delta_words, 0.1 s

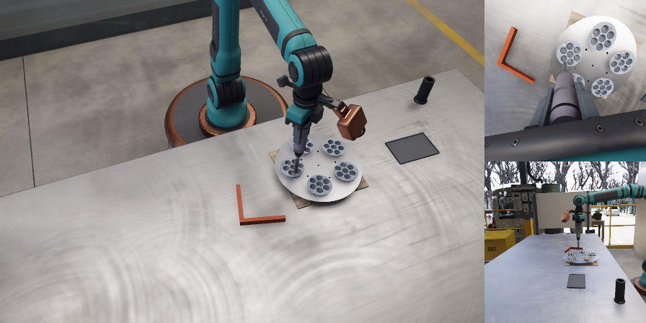R 160 831 759, 2 100 -3, 60 1 80, 32. Base. Camera 1046, 0 78 63, 100 0 0

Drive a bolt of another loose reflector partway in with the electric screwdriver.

R down 1 tipaway 1 close 32 B500500500
